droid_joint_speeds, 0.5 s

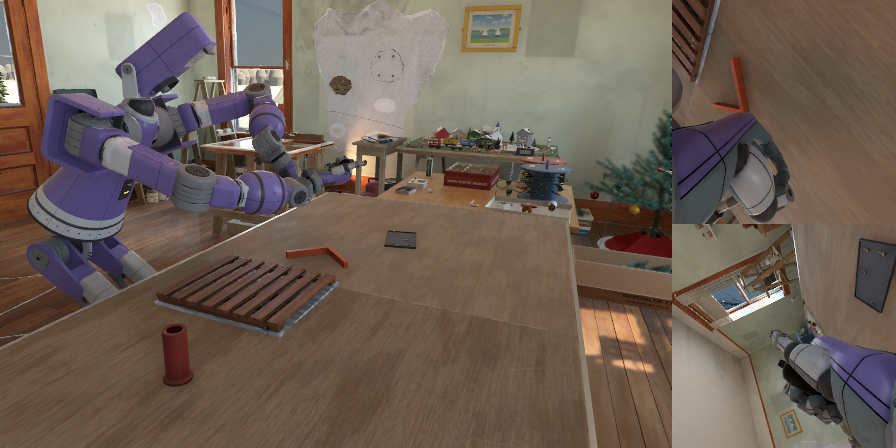R joints 103 12 -86 68 86 26 135, 683 141 1038, 16 66 73, 82 33 -47, 0, tips 67 95 79, 21 34 77, 6 29 63, -11 28 59. L joints 144 36 -122 115 57 -66 -13, 569 171 883, 57 65 -50, -24 71 66, 0, tips 17 -40 107, 19 -52 108, 6 -45 62, -10 -44 55. Torso joints 326. Base. Camera 903 -1244 1237, -17 94 -29, 98 18 2

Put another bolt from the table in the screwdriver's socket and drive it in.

[0.00, 0.00, 0.00, -0.01, 0.00, 0.01, 0.01, 1.00, 0.000, 0.000, 0.000, 0.000, 0.000, 0.000, 0.000, 0.000, 0.000, 0.000, 0.000, 0.000, 0.02, 0.05, 0.01, 0.02, 0.03, 0.03, -0.05, 1.00, 0.000, 0.000, 0.000, 0.000, 0.000, 0.000, 0.000, 0.000, 0.000, 0.000, 0.000, 0.000, 0.000, 0.000, 0.000, 0.000]
